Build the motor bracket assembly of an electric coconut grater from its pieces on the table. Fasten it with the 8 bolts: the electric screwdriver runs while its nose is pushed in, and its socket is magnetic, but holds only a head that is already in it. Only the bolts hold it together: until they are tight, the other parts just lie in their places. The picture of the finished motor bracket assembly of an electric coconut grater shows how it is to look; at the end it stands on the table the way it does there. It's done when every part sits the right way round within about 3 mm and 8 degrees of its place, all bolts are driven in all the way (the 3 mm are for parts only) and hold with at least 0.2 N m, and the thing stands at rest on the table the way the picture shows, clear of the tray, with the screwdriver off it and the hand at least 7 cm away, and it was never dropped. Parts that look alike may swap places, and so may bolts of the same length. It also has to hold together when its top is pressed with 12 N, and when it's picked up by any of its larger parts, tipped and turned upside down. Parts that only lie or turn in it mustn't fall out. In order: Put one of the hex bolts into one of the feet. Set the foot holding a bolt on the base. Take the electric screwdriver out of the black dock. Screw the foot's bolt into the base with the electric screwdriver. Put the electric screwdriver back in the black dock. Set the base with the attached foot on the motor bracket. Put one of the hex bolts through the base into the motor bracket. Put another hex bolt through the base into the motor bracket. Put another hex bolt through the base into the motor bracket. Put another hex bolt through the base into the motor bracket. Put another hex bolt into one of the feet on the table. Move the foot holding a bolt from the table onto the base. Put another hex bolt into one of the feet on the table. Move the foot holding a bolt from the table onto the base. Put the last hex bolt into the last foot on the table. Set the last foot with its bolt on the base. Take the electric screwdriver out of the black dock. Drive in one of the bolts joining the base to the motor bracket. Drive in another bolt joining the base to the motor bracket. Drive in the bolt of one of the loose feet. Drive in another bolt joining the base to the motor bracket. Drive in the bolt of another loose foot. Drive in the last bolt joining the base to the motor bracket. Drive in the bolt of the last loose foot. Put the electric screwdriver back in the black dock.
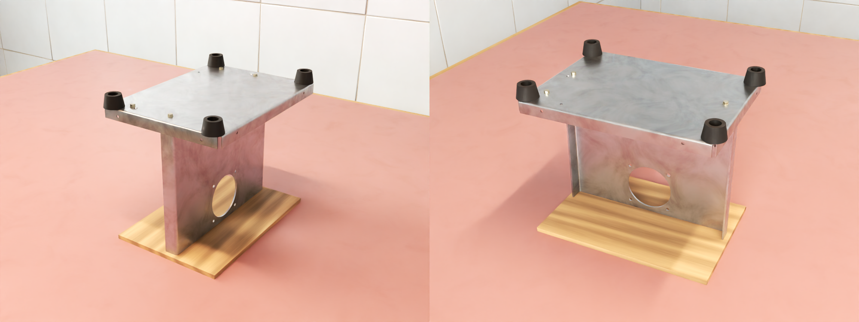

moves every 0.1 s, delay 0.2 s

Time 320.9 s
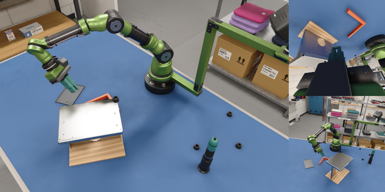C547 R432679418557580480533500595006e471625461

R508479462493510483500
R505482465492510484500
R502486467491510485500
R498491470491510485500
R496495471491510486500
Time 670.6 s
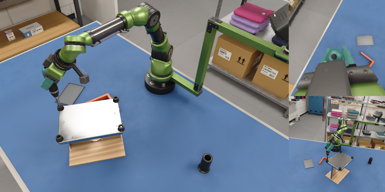C547 R418648398438578510516499599036e506609449

R500506499
hold
R500506499
hold
R500506499
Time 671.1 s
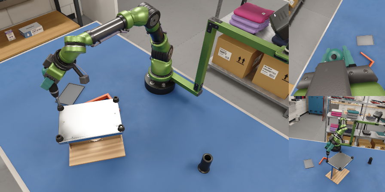C547 R418648398438578510516499599036e506609449

hold
hold
hold
hold
hold
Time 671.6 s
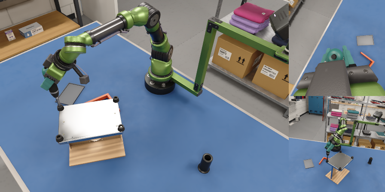C547 R418648398438578510515499599036e506609449

hold
hold
hold
Re504502495
hold
hold
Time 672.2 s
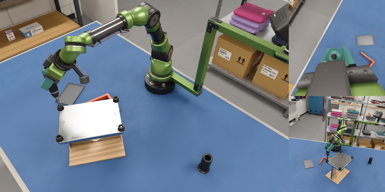C547 R418648398438578510516500599036e507609449

hold
hold
hold
hold
hold
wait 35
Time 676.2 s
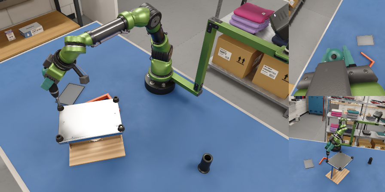C547 R418648398438578510516500599036e507609448

hold
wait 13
R500500499
R502493499
R507486499500502499500
R515479498500504499500
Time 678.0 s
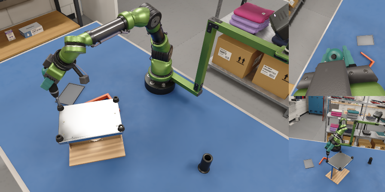C547 R418647398438578510516500599036e507609448

R529484497500509499500
R539493497500513500500
R549498496500515500500
R554499496500517500500
R556499494500518500500
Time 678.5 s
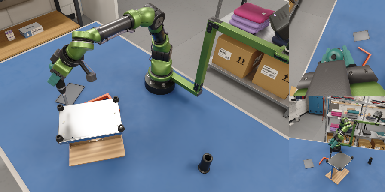C547 R434642397442578521533499595036e514609447

R556498493500517500500
R555496495500515500500
R553496497500513500500
R544497497500510500500
R533498498500506500500
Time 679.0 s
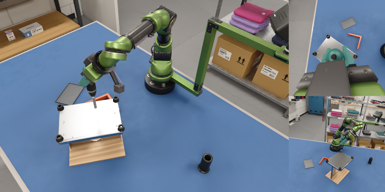C547 R460641395449578535556500583036e524609444

R520503499500503500500
R509506500
R503505500
hold
hold
